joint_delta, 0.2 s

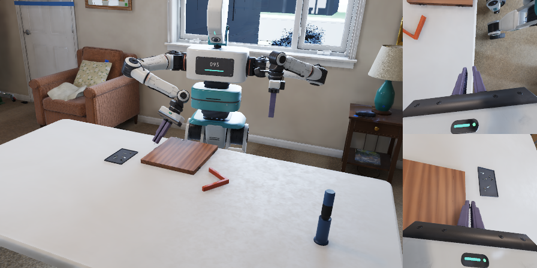R joints 93 33 -119 124 -132 95 114, 449 -224 59, 49 -40 -77, -33 -91 26, 6. L joints 88 67 -67 114 -81 110 -41, 389 320 235, 0 0 -100, -100 0 0, 16. Torso joints 318. Base. Camera 2025 326 767, -91 -19 -37, -21 98 3

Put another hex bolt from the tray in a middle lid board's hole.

R548520495563543431403494 L516499491497507504502500 T495 B500500500
